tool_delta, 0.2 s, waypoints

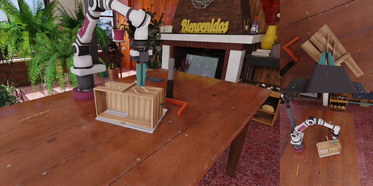R 3 214 667, -1 100 1, -93 0 -36, 6. Camera 395, 0 36 93, 100 1 0

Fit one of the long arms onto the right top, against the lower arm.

R509498510500501500494
